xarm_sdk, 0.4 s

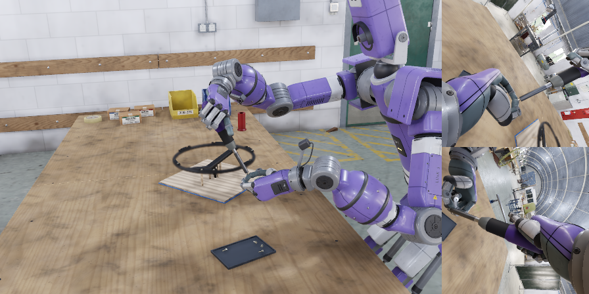R 679 129 319, 64 25 -72, -16 97 20, 0, tips 65 95 79, 21 39 85, 5 31 72, -11 25 54. L 560 141 186, 37 -92 -14, -85 -40 34, 0, tips 18 -39 106, 19 -51 108, 7 -45 63, -10 -43 55. Base. Camera 775 1213 646, -13 -94 -32, -99 15 -4
right.set_servo_cartesian([678.5, 128.7, 318.6, 164.8, 41.3, 179.0])
right.set_gripper_position(0)
right.move_thumb(65.4, 95.3, 79.3)
right.move_index(20.8, 39.0, 85.0)
right.move_middle(4.6, 30.9, 72.4)
right.move_ring(-11.3, 24.7, 54.0)
left.set_servo_cartesian([560.2, 140.8, 186.1, 112.0, -68.3, 1.5])
left.set_gripper_position(0)
left.move_thumb(18.2, -39.0, 106.5)
left.move_index(19.2, -50.8, 107.9)
left.move_middle(6.7, -45.0, 62.7)
left.move_ring(-10.3, -43.2, 55.5)
base.move(0.0, 0.0, 0.0)

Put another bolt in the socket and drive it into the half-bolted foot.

right.set_servo_cartesian([677.9, 128.1, 319.3, 164.9, 41.0, 179.1])
right.move_thumb(64.0, 95.7, 79.8)
right.move_index(21.0, 38.0, 78.0)
right.move_middle(4.9, 33.4, 64.2)
right.move_ring(-11.0, 28.8, 50.6)
left.set_servo_cartesian([559.2, 141.2, 183.2, 101.4, -69.5, 12.9])
left.move_thumb(19.3, -51.9, 98.4)
left.move_index(21.2, -39.8, 100.9)
left.move_middle(6.7, -44.3, 63.4)
left.move_ring(-10.3, -42.6, 56.0)
base.move(0.0, 0.1, 0.0)
